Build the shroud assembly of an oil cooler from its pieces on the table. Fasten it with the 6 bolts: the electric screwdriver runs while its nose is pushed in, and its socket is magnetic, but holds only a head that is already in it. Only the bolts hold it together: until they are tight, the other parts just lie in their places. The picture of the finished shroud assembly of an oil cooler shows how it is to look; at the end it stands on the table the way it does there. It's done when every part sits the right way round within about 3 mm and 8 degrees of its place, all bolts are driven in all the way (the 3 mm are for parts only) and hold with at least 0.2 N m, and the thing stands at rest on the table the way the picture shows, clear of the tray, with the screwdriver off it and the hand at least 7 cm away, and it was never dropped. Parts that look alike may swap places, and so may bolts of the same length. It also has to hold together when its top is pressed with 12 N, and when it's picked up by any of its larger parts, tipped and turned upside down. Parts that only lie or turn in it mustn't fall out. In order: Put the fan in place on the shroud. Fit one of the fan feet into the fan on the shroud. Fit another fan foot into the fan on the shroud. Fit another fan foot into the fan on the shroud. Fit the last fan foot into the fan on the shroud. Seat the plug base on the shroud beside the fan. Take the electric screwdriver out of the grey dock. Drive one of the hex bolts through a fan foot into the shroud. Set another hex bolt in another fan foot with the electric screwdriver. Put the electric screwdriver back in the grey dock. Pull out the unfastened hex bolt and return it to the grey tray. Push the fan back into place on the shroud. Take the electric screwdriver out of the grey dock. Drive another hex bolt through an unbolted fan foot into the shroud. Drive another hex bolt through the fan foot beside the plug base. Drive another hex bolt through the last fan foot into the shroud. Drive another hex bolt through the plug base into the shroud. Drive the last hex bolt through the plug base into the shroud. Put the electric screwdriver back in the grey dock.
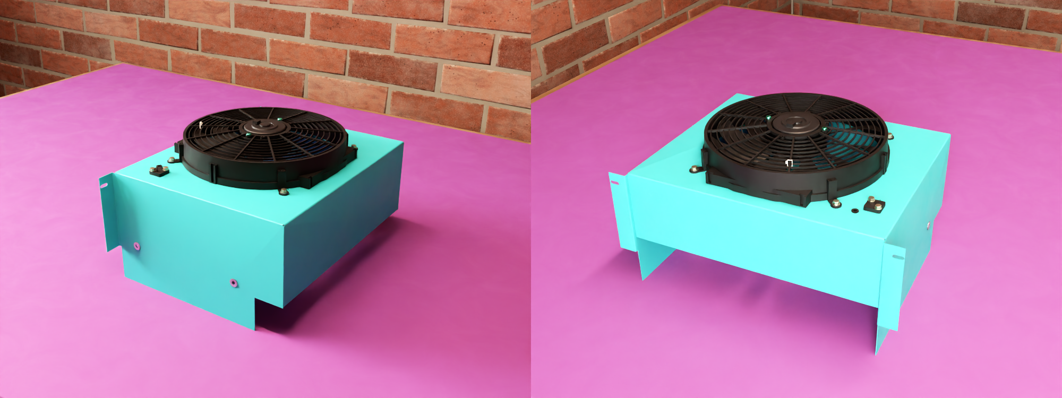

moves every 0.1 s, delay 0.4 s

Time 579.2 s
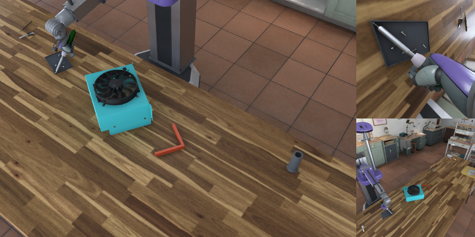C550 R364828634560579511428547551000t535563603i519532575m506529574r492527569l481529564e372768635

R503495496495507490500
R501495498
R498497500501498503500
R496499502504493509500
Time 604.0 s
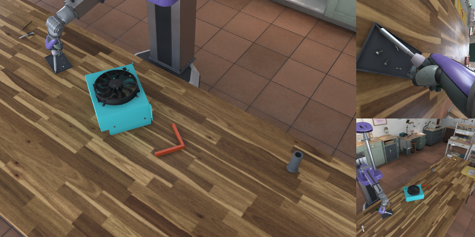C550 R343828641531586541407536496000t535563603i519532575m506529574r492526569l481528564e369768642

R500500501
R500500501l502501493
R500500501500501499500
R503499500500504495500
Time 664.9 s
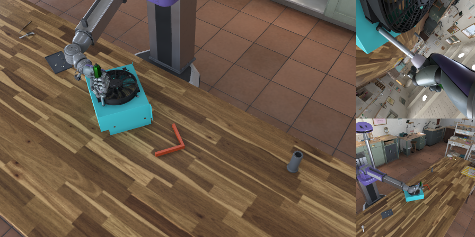C550 R420768503508511401599514510000t535564603i519532575m506529574r492526569l480529564e397753573

hold
hold
Rl502501493
hold
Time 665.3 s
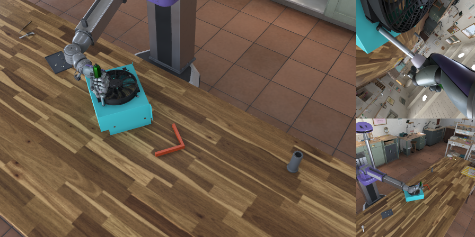C550 R420768503508511401599514510000t535564603i519532575m506529574r492526569l480529564e397754573

hold
R501500501
R503500501
R504500501
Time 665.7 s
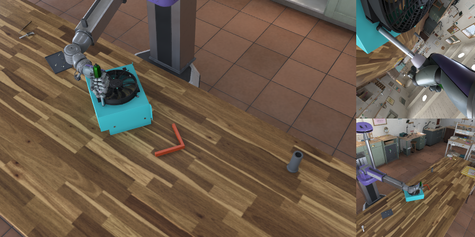C550 R419768503508511401599514510000t535564603i519532575m506529574r492526569l480529564e397754573

R503500501
R503500500
R503500500499500499500t498503498
R503501501
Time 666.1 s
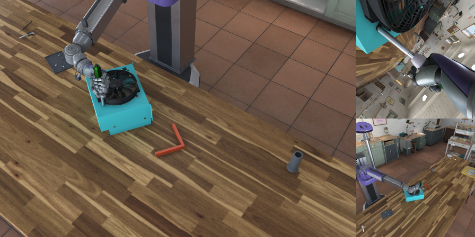C550 R420768503508511401599514510000t535564603i519532575m506529574r492526569l480529564e398754573

Rt498504498l502500493
hold
Rt499505498
R500501501t499505497
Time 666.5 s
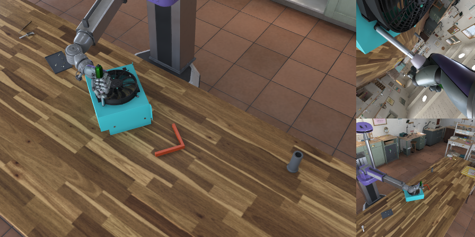C550 R421768502508511401598514510000t535563603i519532575m506529574r492526569l480529565e399753573

hold
Rt498505497
R501501501t498506497
hold
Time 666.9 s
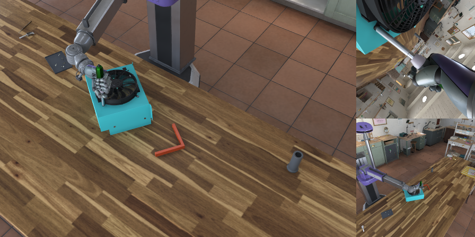C550 R421769502509511401598515510000t535564603i519532575m506529574r492526569l480529565e399753573

Rt499506496
R501501501
R501502501
hold
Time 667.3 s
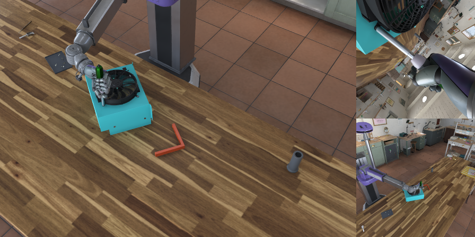C550 R421769502509511401598515510000t534564603i519532575m506529574r492526569l480529564e399753572

R501501502
Rt498506496
hold
R501501501
